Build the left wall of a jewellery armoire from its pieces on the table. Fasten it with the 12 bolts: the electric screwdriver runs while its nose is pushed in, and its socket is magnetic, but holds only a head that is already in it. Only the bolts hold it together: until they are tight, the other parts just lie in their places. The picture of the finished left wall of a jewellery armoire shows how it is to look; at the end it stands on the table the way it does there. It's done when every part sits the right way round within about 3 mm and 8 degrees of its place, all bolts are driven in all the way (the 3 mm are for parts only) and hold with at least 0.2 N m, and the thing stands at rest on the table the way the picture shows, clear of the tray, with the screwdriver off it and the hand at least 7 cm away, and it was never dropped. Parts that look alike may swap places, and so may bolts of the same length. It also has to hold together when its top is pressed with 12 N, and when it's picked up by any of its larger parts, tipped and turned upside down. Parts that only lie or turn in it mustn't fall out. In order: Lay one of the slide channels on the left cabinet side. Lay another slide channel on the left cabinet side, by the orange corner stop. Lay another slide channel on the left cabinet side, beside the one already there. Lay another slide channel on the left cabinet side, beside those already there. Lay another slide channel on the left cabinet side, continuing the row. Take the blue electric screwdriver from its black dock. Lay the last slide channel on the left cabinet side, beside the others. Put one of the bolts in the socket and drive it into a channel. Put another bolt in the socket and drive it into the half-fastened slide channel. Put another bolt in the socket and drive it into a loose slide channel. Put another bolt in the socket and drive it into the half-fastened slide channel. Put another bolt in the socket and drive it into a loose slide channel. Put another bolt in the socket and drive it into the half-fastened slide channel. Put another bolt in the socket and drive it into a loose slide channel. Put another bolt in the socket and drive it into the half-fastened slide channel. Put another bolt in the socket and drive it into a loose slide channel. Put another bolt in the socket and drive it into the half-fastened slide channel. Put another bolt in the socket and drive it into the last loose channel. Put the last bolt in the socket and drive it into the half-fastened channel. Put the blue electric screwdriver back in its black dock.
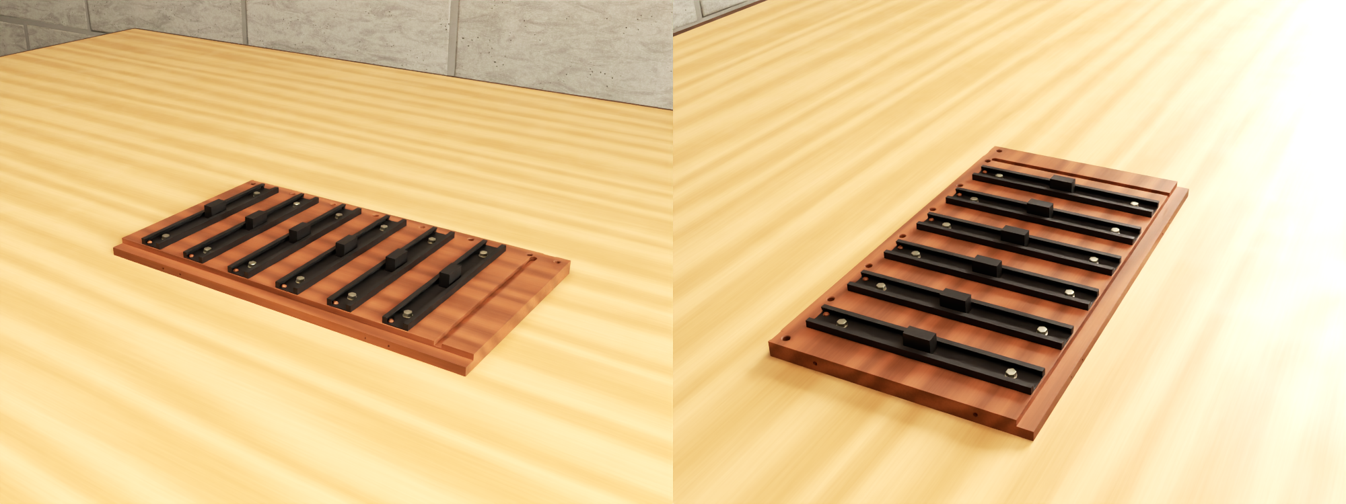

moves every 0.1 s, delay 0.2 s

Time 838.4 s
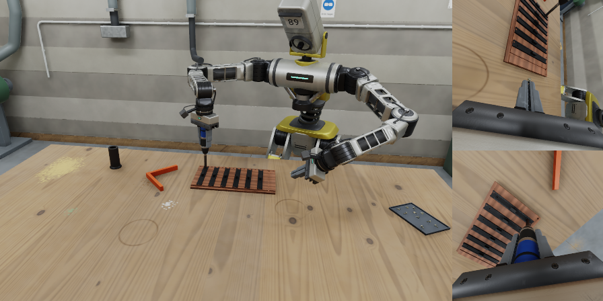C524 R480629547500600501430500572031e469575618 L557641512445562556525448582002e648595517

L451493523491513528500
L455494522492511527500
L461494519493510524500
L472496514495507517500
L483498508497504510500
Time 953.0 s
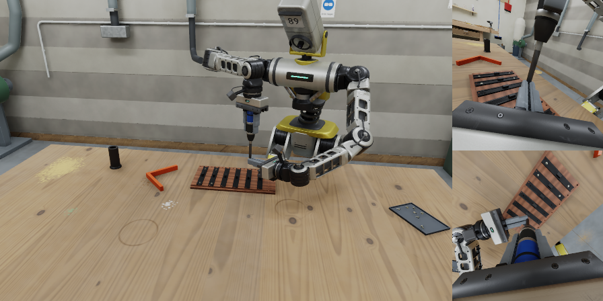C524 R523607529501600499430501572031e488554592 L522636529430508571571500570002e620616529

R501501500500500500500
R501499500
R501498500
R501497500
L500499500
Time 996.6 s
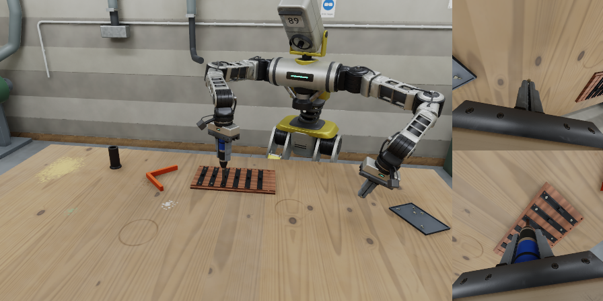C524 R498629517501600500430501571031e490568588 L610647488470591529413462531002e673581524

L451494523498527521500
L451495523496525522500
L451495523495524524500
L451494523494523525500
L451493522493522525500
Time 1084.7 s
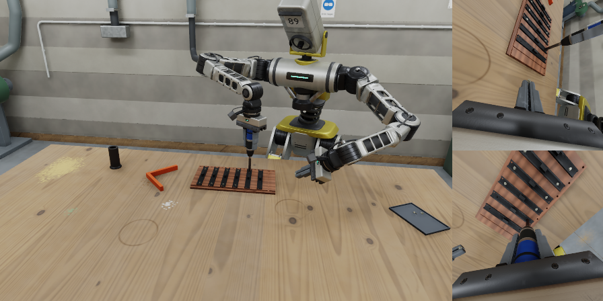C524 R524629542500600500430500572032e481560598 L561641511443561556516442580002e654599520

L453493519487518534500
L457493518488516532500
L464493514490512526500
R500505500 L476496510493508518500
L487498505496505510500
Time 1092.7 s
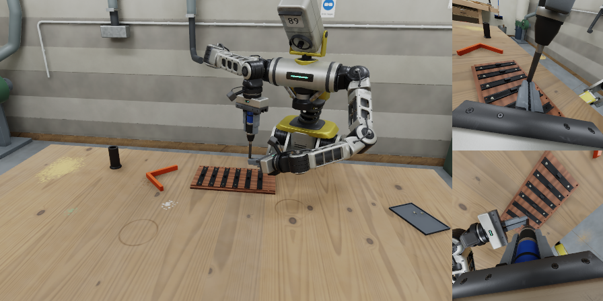C524 R522608528500600500430500571032e489551592 L523636528433528569572500570002e622613526

L498497502511500511500
L498497502510500509500
L499497502507500506500
R500502500 L499498501503500503500
R500500500 L499498501501500502500
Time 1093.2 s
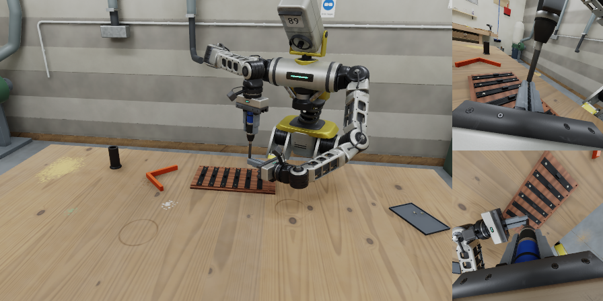C524 R522608528500600500430500571032e490551592 L522636529430504572572500570003e618619531

R500498500
R500497501
hold
hold
hold
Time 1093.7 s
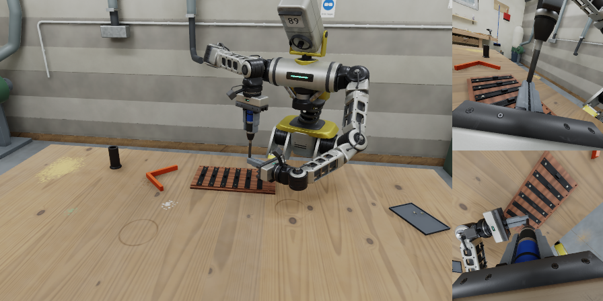C524 R522606529500600500430500572032e489550593 L522635529431502572572500569001e617619532

hold
hold
hold
hold
hold
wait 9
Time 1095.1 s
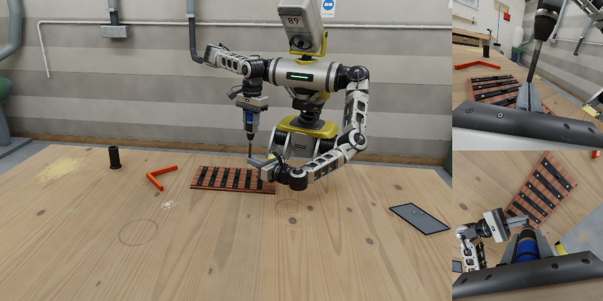C524 R522607529500600500430500572032e489550593 L522636529430502572572500570001e617619532

hold
L501500500500500500514
L501500500500500500507
hold
hold
hold
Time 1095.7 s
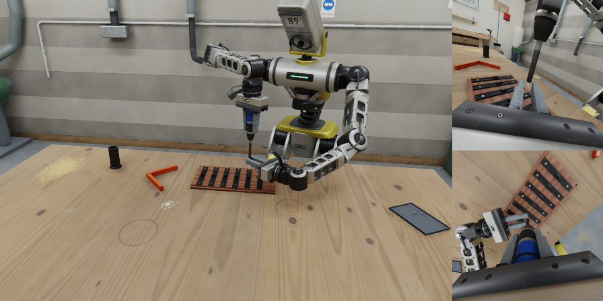C524 R522607529501600500430500572032e489550593 L522635529430502572572500570008e617619532

R500498500 L502500497
R500498499 L506500494500500499500
R499501495 L514500488499500498500
R499506489 L523501484497500496500
R497517480 L532503481493499493500
R495525474 L539506481490499489500
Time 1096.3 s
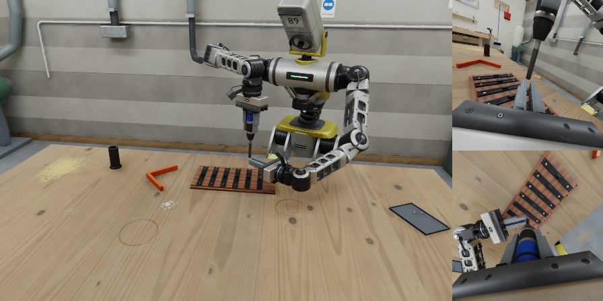C524 R522607528501600500430500572032e490551592 L525636527430503572572500570006e619619531

R495529473 L545507481488499486500
R496527476 L548508481486499485500e545480486
R497522484 L550509481485499484500
R498515492 L550509481485500483500
R499508498 L550508480485500484500
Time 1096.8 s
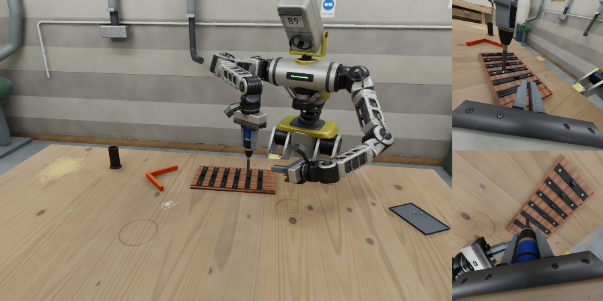C524 R520619516501600501430500572032e497559584 L546639517432530567570498571006e639613525

R500504500 L551508479485499484500
L552508479486499484500
L551507479486499483500
L551507478485499483500
L552506478485499483500
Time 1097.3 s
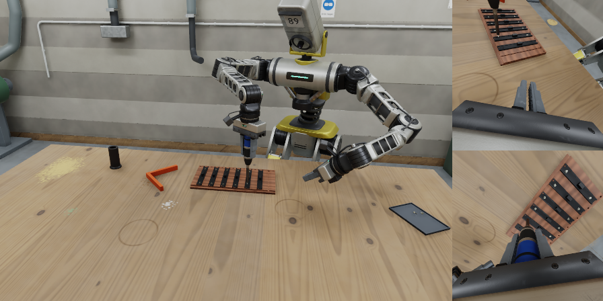C524 R520624514500600500430500572032e498562582 L573643506446566553568497574006e659601523

L552505478486499484500
L551505478486500484500
L551506478485500483500
L552505479485499483500
L553504479485499484500
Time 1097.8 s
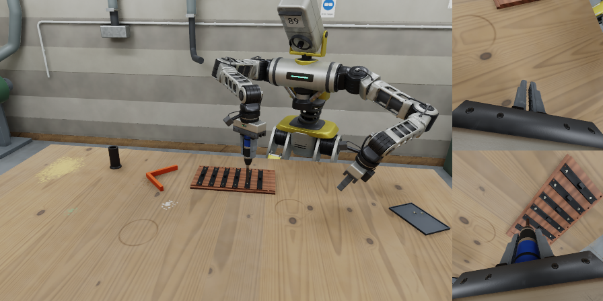C524 R520624514500600500430500572032e498562582 L601646495469590531565496576006e671591526

L553504478485499484500
L552504477485499483500
L552504478486498483500
L552504478486499484500
L551504479486499484500
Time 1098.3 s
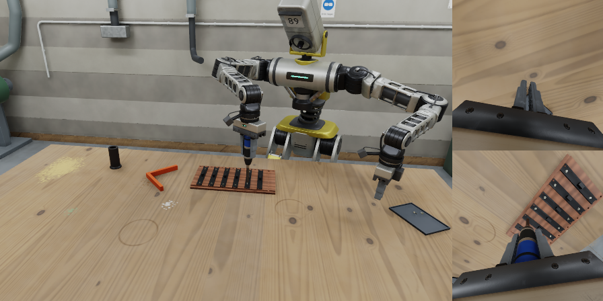C524 R520624514500600500430500572032e498562582 L629648483499600504563498578006e681585531

L543505482487499486500
L533506486490499489500
L520506491494500493500
L510505496497500497500
hold
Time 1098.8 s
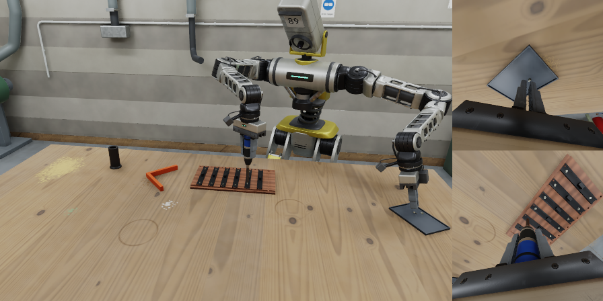C524 R520624514500600500430500572032e498562582 L653651473525595482561499579006e687582535

L501501500
hold
hold
hold
hold
hold
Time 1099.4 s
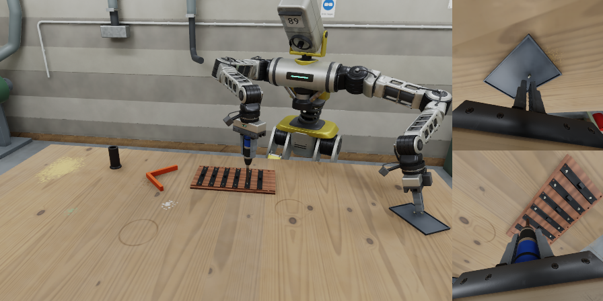C524 R520624514500600500430500572032e498562582 L656652472527594479561500579006e687583536

hold
hold
hold
hold
hold
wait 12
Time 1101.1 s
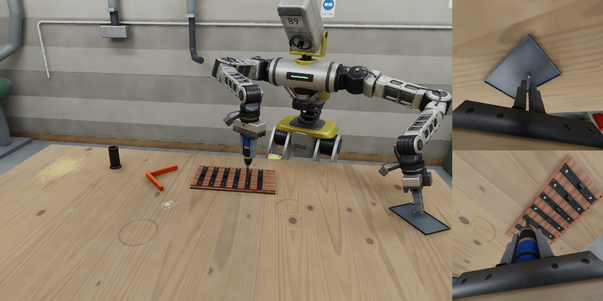C524 R520624514500600500430500572032e498562582 L656652472527594479561500579006e687583536

hold
hold
hold
hold
hold
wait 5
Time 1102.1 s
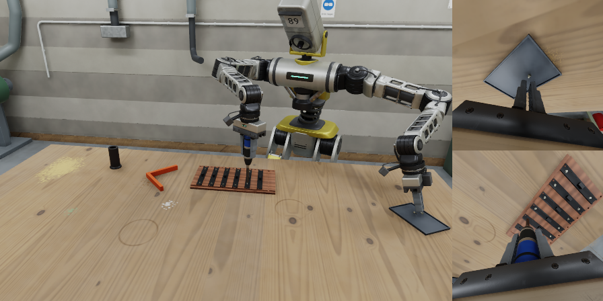C524 R520624514500600500430500572032e498562582 L656652472527594479561500579006e687583536

hold
hold
hold
hold
hold
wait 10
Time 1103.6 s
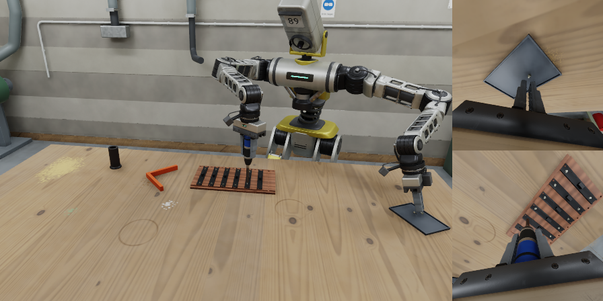C524 R520624514500600500430500572032e498562582 L656652472527594479561500579006e687583536

hold
hold
hold
hold
hold
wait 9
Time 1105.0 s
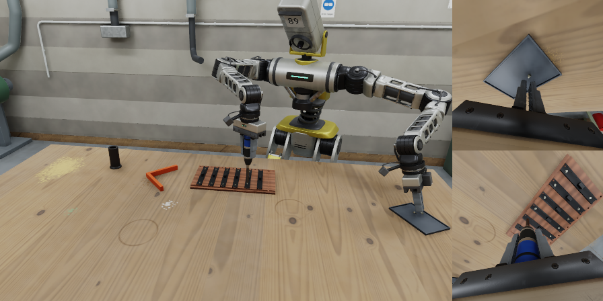C524 R520624514500600500430500572032e498562582 L656652472527594479561500579006e687583536

hold
R500500500 L500500500500500500503
R501501500 L500500500500500500503
R501502500
R501503500
R500503500
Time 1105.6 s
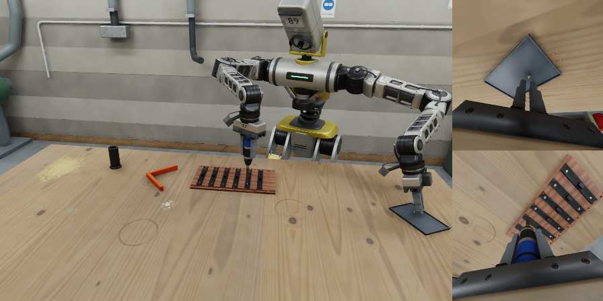C524 R520625514500600500430500572032e498562582 L656652472527594479561500579009e687583536

R500503500
R500502500 L500499500500500500503
R499501499 L500500500500500500503
R500500499 L500500500500500500495
R501499500
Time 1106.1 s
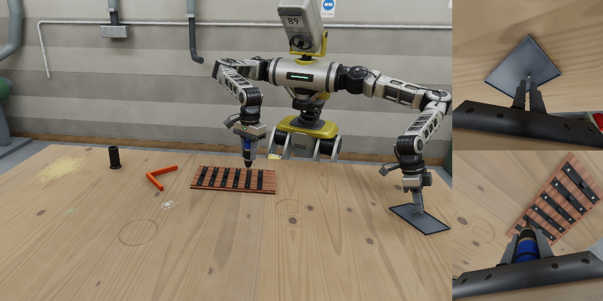C524 R520627514500600500430500572032e498563582 L656652472527594479561500579011e687583536

R501499501
R500499502
R499499501
R498499500
R499499498
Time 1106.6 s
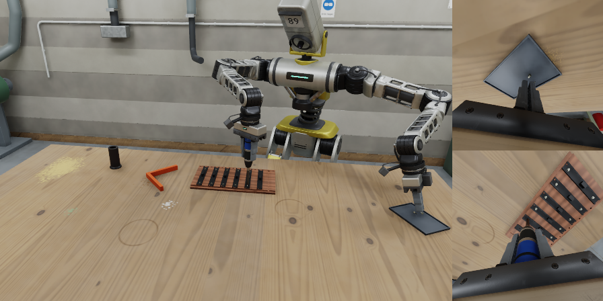C524 R520627514500600500430500572032e498563582 L656652472527594479561500579003e687583536

R501499498
R502499499
R502500501
R501500502
R498499502 L501502500500501500500
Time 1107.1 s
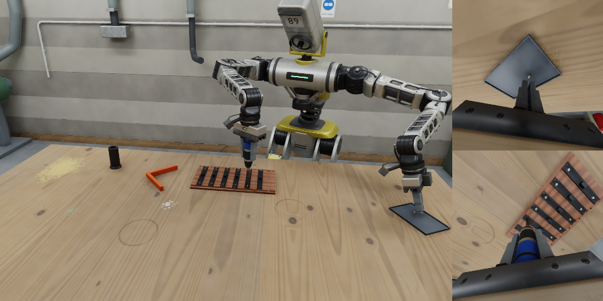C524 R520627514500600501430500572032e499564582 L656652472527594479561500579003e687583536

R497499500500500499500 L501504500500502500500
R498499498 L500506500500502500500
R500500498 L499506500501502501500
R501501500 L499506500502501502500
L499504501503500504500
